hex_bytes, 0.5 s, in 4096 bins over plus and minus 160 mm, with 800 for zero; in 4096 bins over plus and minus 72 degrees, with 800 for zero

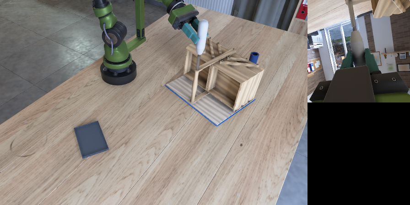R 163 462 813, 57 43 -70, 78 0 63, 33. Camera 1533, 0 69 72, 100 -1 0

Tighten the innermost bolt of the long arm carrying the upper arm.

74F80F79C800800800FFF
